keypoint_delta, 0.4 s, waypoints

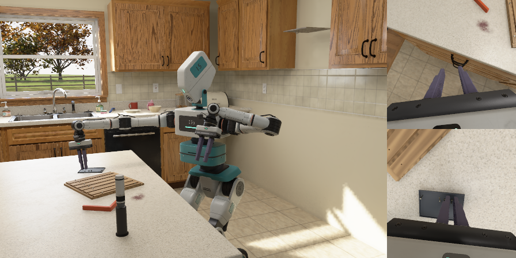R -674 563 2040, 11 99 -4, -99 11 3, 11. L 34 423 1663, -26 91 -33, -79 0 61, 40. Base. Camera 594, 0 16 99, 100 1 0

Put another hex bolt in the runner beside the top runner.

R500514499 L500500500 B500500500
